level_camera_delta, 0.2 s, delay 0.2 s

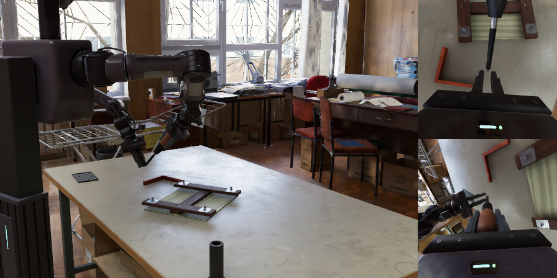R -186 418 1883, -57 72 40, 46 68 -57, 34. L -297 534 1960, 42 86 -30, -57 0 -82, 16. Base. Camera 651, 0 21 98, 100 0 0

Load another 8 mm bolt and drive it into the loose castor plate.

R518498526464539495467 L460503528494477512493 B500500500
